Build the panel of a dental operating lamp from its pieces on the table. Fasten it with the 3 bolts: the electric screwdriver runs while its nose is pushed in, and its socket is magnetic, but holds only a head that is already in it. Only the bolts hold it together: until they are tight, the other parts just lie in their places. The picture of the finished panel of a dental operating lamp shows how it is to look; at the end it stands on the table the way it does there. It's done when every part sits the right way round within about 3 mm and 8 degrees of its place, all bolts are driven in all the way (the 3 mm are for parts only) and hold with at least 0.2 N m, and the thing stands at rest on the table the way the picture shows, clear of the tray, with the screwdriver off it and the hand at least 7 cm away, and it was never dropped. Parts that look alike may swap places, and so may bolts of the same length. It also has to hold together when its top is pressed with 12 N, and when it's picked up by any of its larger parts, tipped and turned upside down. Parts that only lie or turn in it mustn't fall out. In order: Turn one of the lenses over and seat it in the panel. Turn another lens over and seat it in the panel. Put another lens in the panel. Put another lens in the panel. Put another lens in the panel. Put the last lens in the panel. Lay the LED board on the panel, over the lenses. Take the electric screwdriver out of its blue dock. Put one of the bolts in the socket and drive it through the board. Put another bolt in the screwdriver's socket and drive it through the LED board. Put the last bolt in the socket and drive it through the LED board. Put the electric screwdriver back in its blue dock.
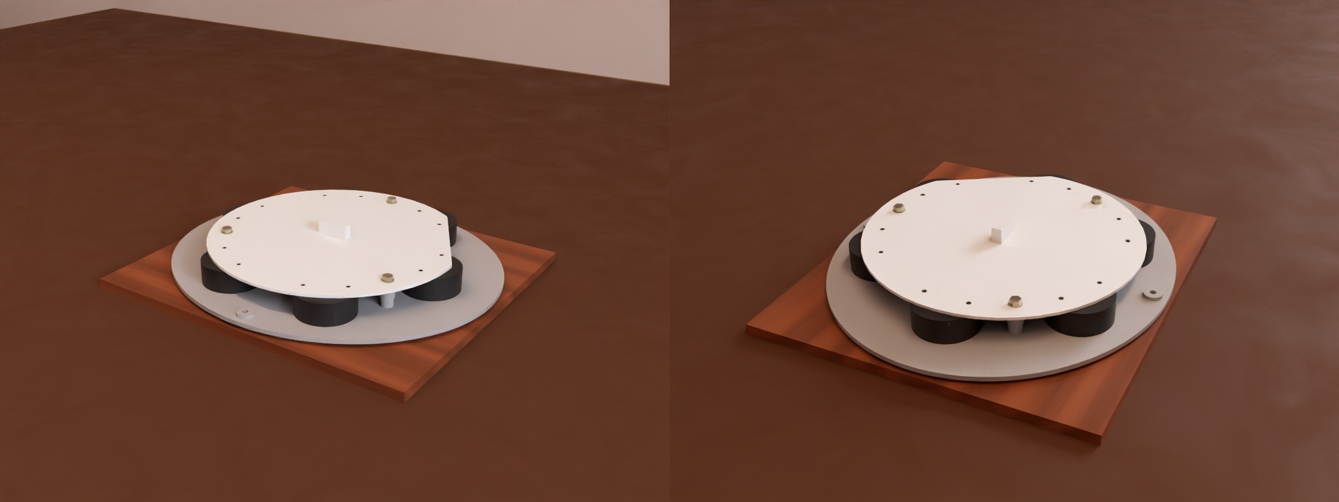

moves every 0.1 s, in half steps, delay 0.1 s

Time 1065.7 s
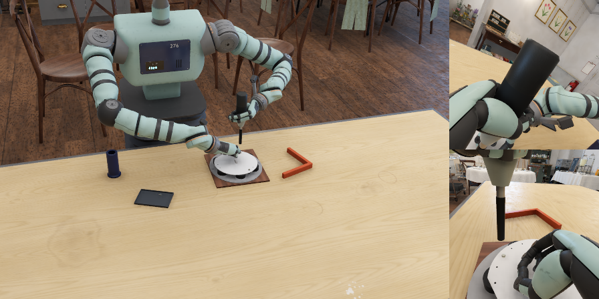C532 R511753645515576563597501476000t513536591i516542592m506537556e411701627 L510718652405524480478494597000t516457600i519449604m504462601e564710755

Ri501494496
hold
hold
Rt502505497i500495497
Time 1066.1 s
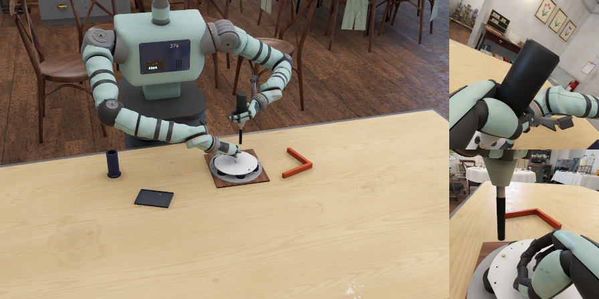C532 R511753645515576563597501476000t514537591i518542592m506537556e411701627 L510718652405524480478494597000t516456600i519449604m504462601e564710755

Rm500500501
Ri499496497
Rt501504497
Lt502492496
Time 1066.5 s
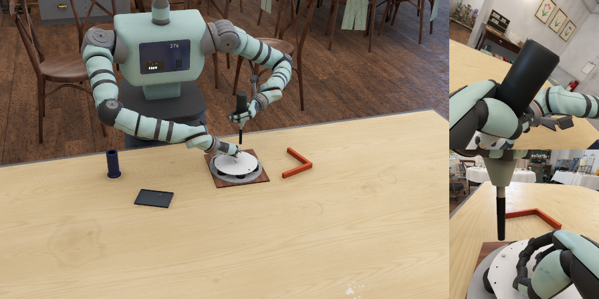C532 R511753645515576563597501476000t514537591i518542592m506537556e411701627 L510718652405524480478494597000t516456600i519449604m504462601e564710755

Rt502505497i500495497
Rt502506496i500494496
hold
Rt501506497i498496497m500500499
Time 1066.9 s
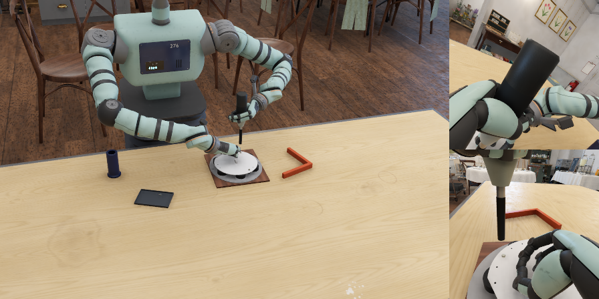C532 R511753645515576563597501476000t514536591i519541591m506537557e411701627 L510718652405524480478494597000t516456600i519449604m504462601e564710755

hold
hold
Ri501494496
hold
